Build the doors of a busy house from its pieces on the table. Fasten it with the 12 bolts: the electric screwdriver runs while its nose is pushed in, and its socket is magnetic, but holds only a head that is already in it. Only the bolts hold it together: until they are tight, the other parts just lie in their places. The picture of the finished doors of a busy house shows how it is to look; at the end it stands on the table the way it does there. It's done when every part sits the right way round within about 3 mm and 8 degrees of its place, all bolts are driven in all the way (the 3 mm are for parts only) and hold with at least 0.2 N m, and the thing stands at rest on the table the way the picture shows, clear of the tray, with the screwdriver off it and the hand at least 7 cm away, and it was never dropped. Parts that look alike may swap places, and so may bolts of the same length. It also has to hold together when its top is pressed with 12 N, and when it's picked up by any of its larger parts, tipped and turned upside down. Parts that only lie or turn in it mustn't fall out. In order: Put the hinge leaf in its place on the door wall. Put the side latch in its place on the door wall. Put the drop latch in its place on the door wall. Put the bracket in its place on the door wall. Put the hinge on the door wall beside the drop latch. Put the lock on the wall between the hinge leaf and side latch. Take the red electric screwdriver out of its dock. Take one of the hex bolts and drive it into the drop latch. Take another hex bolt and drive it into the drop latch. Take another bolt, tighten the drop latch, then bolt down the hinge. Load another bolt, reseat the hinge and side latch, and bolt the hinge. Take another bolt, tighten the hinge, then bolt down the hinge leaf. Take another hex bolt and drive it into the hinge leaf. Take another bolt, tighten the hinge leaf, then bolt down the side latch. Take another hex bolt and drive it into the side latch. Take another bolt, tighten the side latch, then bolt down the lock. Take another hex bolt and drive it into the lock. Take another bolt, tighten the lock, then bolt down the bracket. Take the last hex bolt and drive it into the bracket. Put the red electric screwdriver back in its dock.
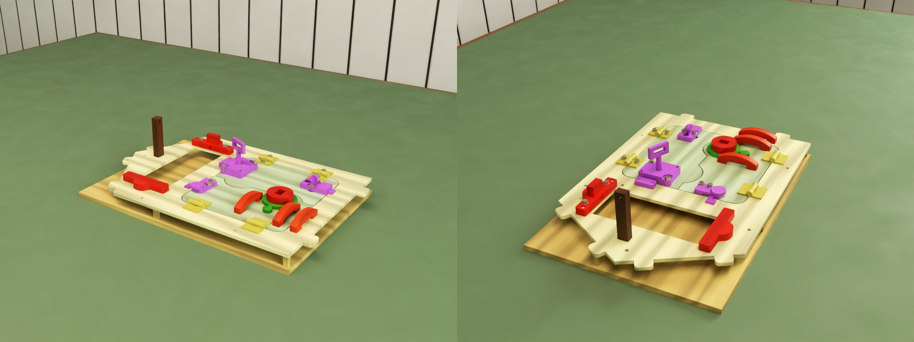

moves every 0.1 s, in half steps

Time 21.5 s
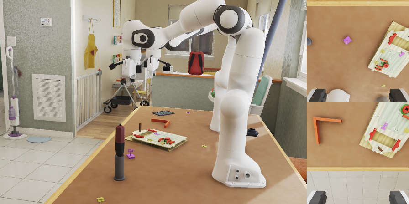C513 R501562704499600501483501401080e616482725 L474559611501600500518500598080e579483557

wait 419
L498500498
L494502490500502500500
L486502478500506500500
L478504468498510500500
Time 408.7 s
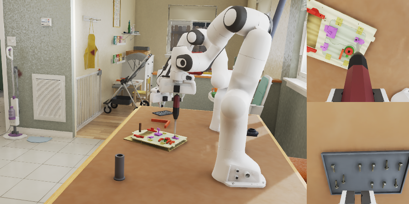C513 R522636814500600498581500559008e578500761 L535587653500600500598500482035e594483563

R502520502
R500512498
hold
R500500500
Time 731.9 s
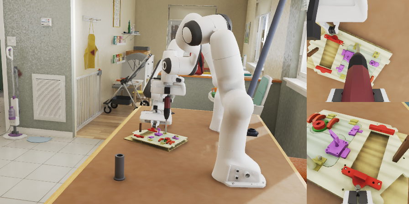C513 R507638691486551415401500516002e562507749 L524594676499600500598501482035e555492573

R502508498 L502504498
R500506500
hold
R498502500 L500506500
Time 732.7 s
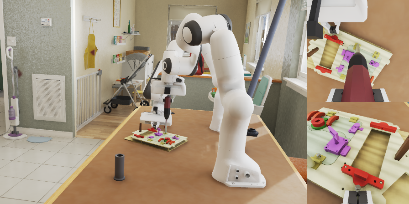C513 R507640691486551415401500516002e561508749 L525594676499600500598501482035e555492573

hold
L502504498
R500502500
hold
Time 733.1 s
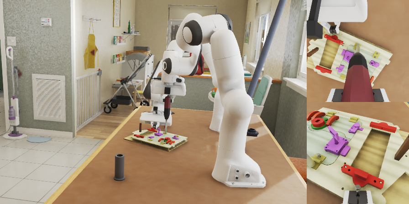C513 R507640691486551415401500516002e561508749 L525594676499600500598501482035e555492573

R500504500 L500504500
hold
R500506500
L500506500
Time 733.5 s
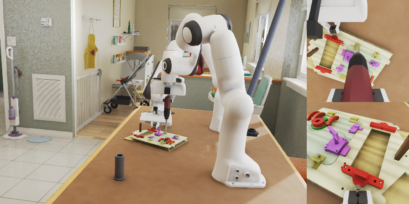C513 R507640691486551415401500516002e561508749 L524594676499600500598501482035e555492573

hold
L500504500
hold
hold
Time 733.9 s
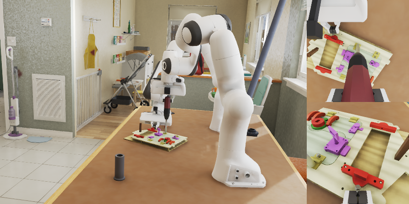C513 R507640691486551415401500516002e561508750 L524594676499600499598501482035e555492573

hold
hold
hold
hold
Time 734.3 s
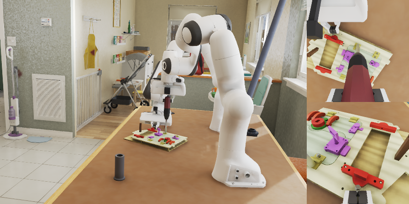C513 R507640691486551415401500516002e561508750 L524594676499600499598501482035e555492573

hold
hold
hold
hold
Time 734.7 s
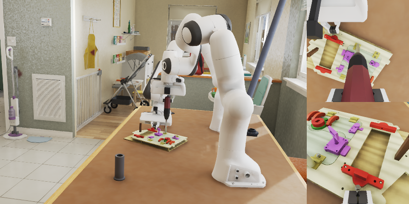C513 R507640691486551415401500516002e561508750 L524594676499600499598501482035e555492573

hold
hold
hold
L502500500
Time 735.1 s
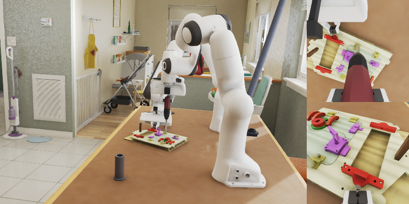C513 R507640691486551415401500516002e561508750 L524594676499600499598501482035e555492573

L502496500
L502492500
L500490500
L500484500
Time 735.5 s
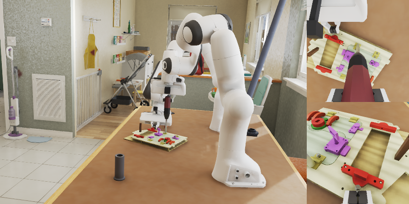C513 R507640691486551415401500516002e561508750 L524593676499600500598501482035e556491572

L498480496
L492482490
L486486486
L486494484
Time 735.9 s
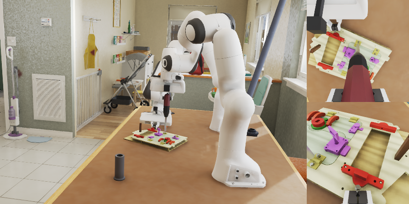C513 R507640691486551415401500516002e561508750 L523590675499600499598501482035e558490571

L490500488
L496506496
L500506502
L502506502
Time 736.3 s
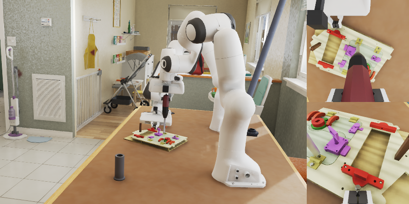C513 R507640691486551415401500516002e561508750 L522591673499600499598500482035e558490571

L500502502
L500502500
L500502498
L500504498
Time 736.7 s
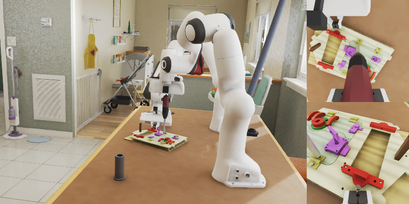C513 R507640691486551415401500516002e561508749 L522592673499600499598501482035e558490571

hold
L500506498
L500506498
L498506498
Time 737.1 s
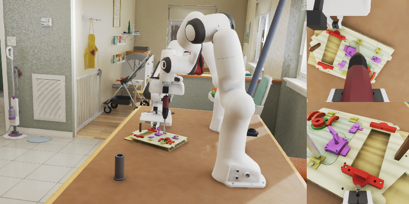C513 R507640691486551415401500516002e561508750 L522593673499600500598501482035e557490571

hold
L500506496
L502504496
hold
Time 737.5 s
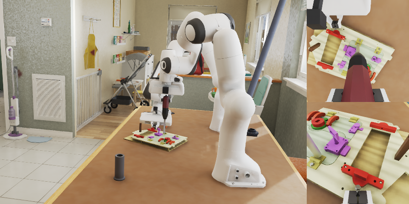C513 R507640691486551415401500516002e561508750 L522593672499600500598501482035e558490571

L502502500
hold
hold
L500504500
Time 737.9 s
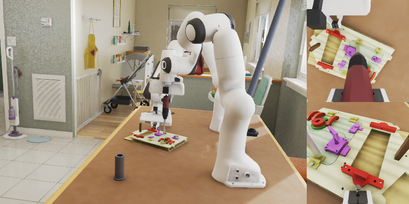C513 R507640691486551415401500516002e561508749 L522593672499600500598501482035e558490571

L500506498
hold
hold
L500504500
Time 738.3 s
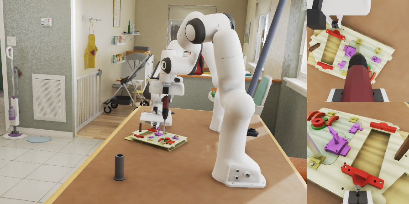C513 R507640691486551415401500516002e561508750 L522593672499600500598501482035e558490571

hold
hold
hold
hold
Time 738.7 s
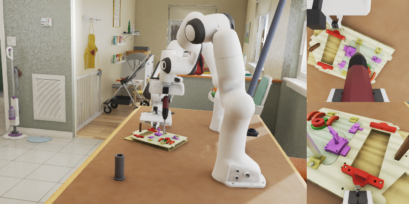C513 R507640691486551415401500516002e561508750 L522593672499600500598501482035e557490571

L502504498
hold
L502504500
L500506500
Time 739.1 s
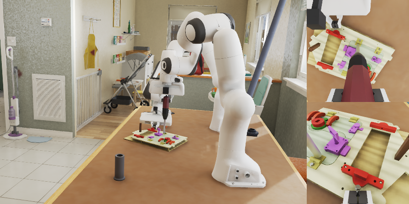C513 R507640691486551415401500516002e561508750 L522593672499600500598501482035e558490571

hold
L500506500
hold
L502504500
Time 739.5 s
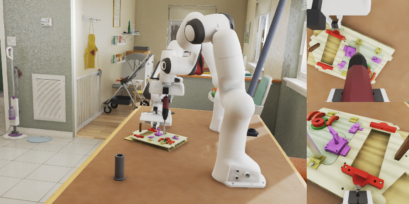C513 R507640691486551415401500516002e561508750 L522594672499600499598501482035e557491571

L502504498
hold
hold
hold
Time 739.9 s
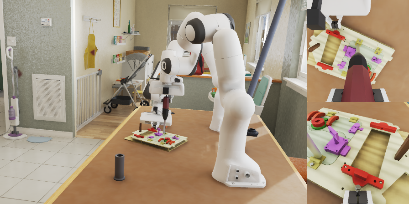C513 R507640691486551415401500516002e561508750 L522594672499600500598501482035e557490571

L500506496
hold
hold
hold
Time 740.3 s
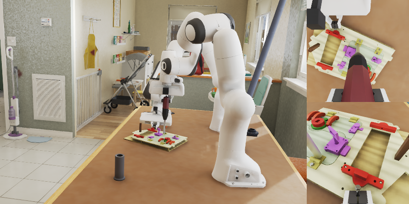C513 R507640691486551415401500516002e561508750 L522594672499600500598501482035e557490571

L500504500
hold
hold
L500504500
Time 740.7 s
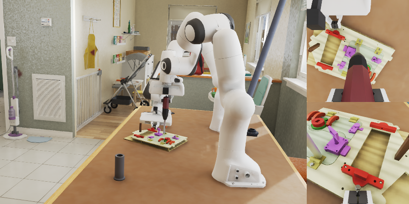C513 R507640691486551415401500516002e561508749 L522594672499600500598501482035e557490571

hold
hold
L500504498
hold
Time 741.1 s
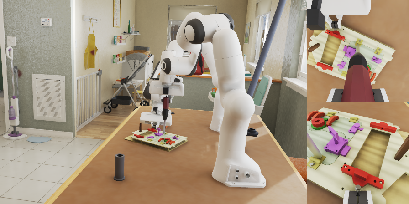C513 R507640691486551415401500516002e561508750 L522594672499600500598501482035e557491571

L498506498
hold
L500504498
hold
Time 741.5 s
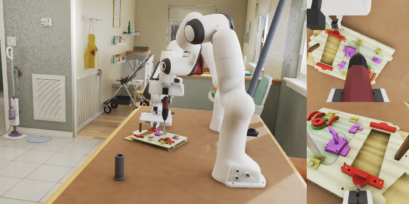C513 R507640691486551415401500516002e561508750 L522594672500600500598500482035e557491571

hold
hold
hold
L502504498
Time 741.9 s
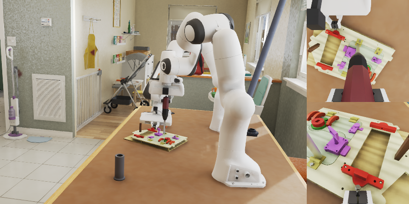C513 R507640691486551415401500516002e561508750 L522594672499600500598501482035e557491571

hold
hold
L500504500
hold
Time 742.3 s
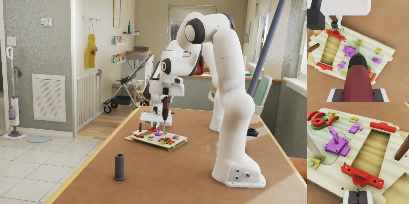C513 R507640691486551415401500516002e561508750 L522594672499600500598501482035e557490571

hold
L500504498
hold
hold
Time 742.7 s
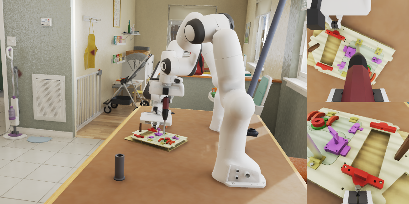C513 R507640691486551415401500516002e561508750 L522594672499600500598501482035e557491571

hold
hold
hold
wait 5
L500498500
